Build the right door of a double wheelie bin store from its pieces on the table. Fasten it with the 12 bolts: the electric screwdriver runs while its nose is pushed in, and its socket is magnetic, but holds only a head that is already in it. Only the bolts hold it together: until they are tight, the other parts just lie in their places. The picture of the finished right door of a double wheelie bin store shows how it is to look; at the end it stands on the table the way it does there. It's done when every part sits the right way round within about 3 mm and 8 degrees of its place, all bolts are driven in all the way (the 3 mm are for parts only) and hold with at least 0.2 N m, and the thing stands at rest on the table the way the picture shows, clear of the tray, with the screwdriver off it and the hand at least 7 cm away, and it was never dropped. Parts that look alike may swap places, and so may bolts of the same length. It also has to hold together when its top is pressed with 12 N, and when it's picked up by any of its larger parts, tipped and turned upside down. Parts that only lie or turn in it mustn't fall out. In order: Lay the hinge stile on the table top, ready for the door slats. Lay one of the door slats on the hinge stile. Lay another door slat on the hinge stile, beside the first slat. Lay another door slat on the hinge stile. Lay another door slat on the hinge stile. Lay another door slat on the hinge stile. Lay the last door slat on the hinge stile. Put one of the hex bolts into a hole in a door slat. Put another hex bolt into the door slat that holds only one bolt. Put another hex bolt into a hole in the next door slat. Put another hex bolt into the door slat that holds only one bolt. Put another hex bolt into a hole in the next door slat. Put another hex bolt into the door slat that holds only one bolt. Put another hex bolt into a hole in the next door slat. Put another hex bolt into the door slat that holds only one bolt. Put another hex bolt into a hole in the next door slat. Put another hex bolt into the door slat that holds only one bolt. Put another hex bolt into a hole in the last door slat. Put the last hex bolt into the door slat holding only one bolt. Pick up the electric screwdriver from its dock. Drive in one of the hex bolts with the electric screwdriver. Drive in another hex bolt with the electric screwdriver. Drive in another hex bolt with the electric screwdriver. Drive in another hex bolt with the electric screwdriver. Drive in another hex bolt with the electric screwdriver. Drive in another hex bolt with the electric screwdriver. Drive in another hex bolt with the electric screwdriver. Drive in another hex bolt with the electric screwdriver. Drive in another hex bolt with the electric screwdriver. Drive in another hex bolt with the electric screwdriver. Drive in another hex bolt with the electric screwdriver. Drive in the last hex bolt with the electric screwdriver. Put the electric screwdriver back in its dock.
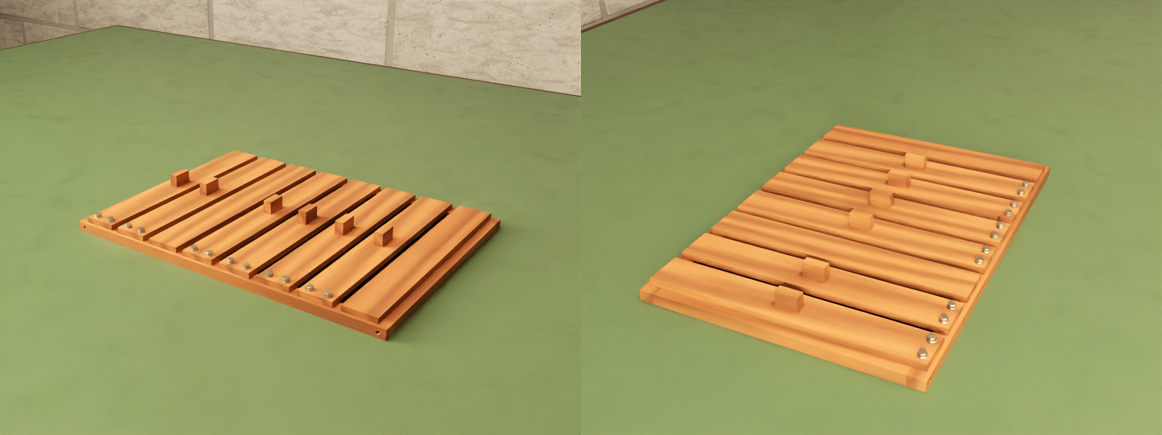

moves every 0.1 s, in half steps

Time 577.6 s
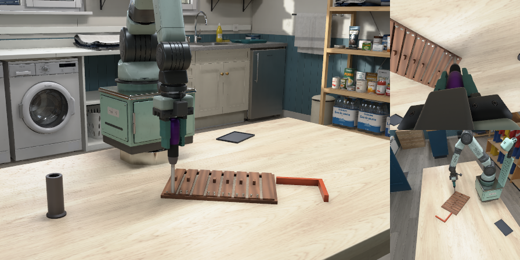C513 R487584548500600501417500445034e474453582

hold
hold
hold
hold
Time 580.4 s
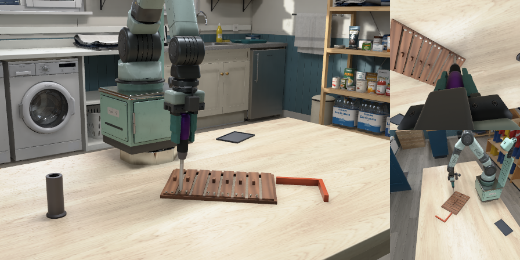C513 R493580547498600500417498445034e479452585

R496498502
hold
hold
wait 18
R498500498
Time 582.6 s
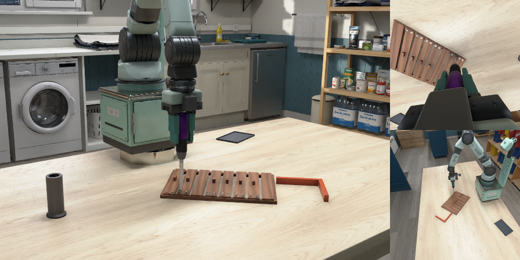C513 R493580547499600500417500445034e478451585

R498500496
R498500496
hold
R500502500
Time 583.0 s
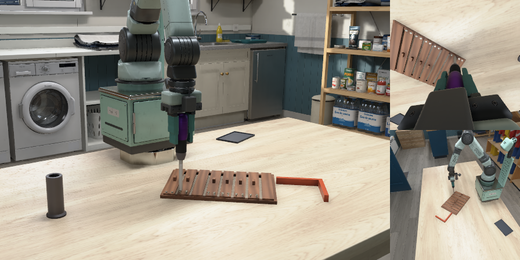C513 R493581547499600500417500445034e477452584

hold
R500502502
hold
R500502502
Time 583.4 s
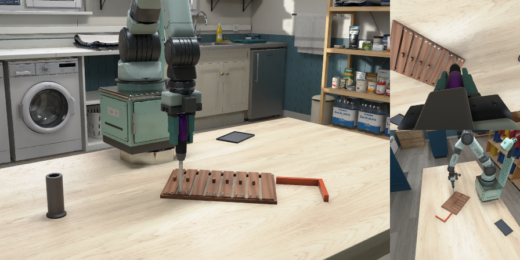C513 R493581547499600500417500445034e478452584

R500502500
hold
hold
hold
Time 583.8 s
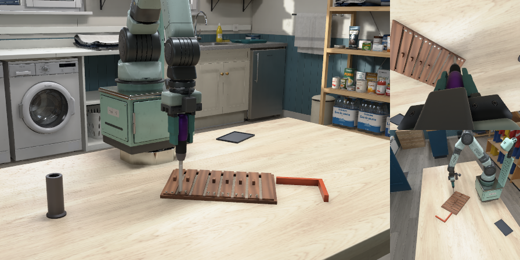C513 R493581547499600500417500445034e478452584

hold
hold
hold
hold
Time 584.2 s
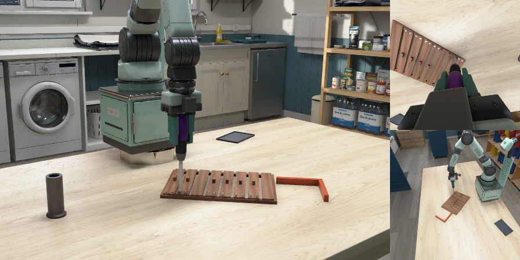C513 R493581547499600500417500445034e478452584

hold
hold
hold
hold
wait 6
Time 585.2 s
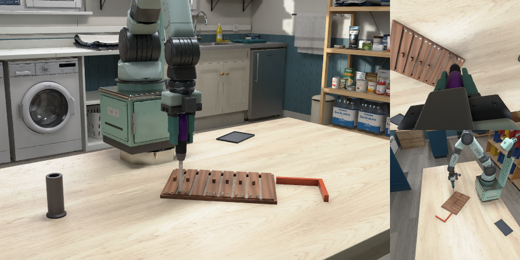C513 R493581547499600500417500445034e478452584

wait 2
R500504500
R500506500
R500508500
R500512500
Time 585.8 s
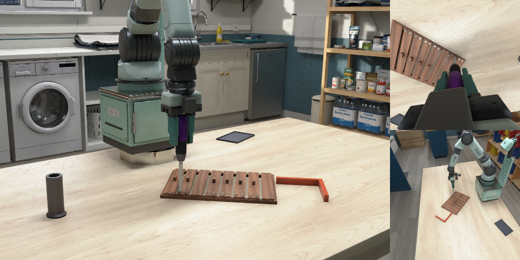C513 R493581547499600501417500445034e478452584

R500512500
R500510500
hold
R500508502
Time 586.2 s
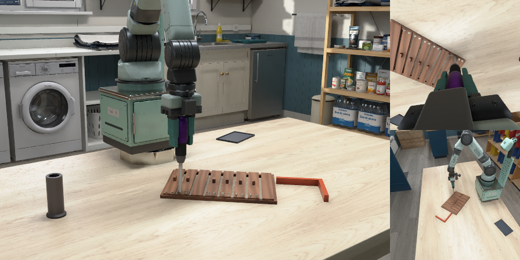C513 R493583547499600501417500445034e478453583

hold
hold
hold
R500508500
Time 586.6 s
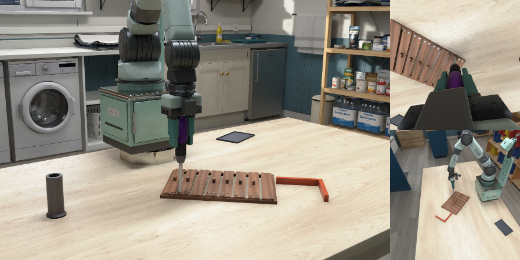C513 R493583547499600501417500445034e478453583

hold
R500508500
hold
R500508500
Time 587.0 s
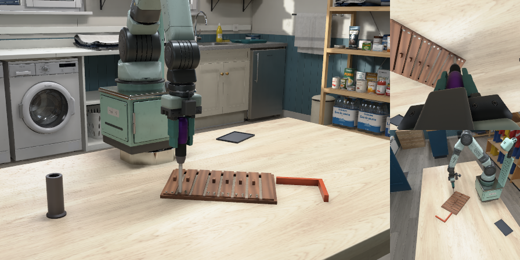C513 R493583547499600501417500445034e478453583

hold
hold
R500508502
hold
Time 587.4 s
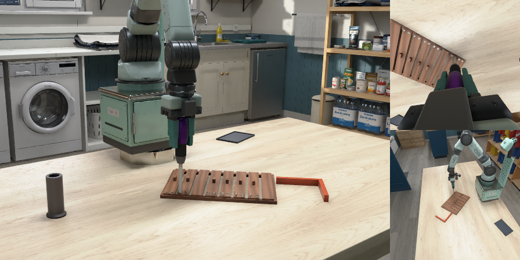C513 R492583547499600501417500445034e478453583

R500508500
hold
R498508500
hold
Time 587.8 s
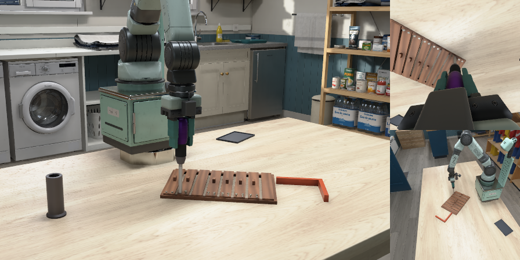C513 R492583547499600501417500445034e478453582

R498510500
hold
R500508502
R500510502
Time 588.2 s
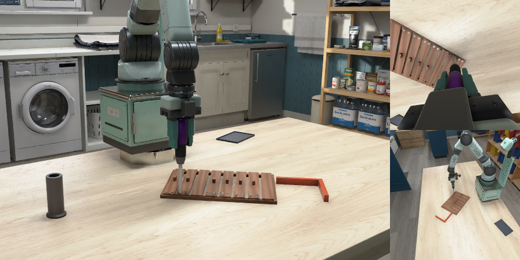C513 R492583547500600501417500445034e478453582

hold
hold
hold
hold
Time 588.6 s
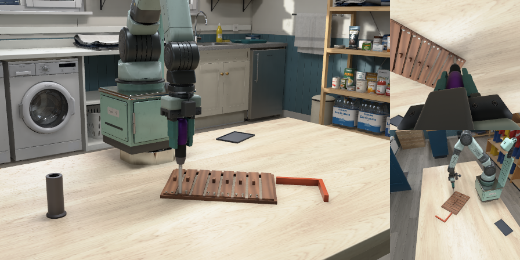C513 R492584547500600501417500445034e478454582

R500508500
hold
hold
hold
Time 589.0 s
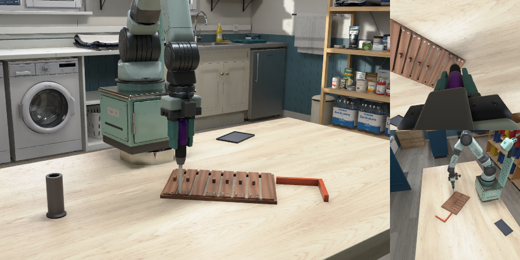C513 R492584547499600501417500445034e478454582

hold
hold
hold
hold
